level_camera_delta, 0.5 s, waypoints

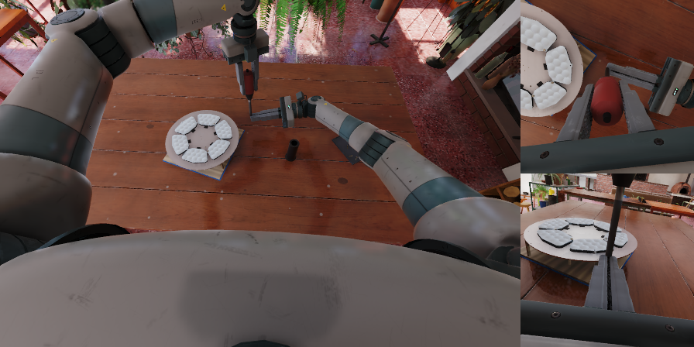R -29 612 557, -98 17 -5, -5 0 100, 2. L -40 465 556, 1 100 -1, 89 -1 45, 36. Base. Camera 707, 0 90 43, 100 0 0

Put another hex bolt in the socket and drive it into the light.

R501499500500500500498 L501507500500500501464 B500500500
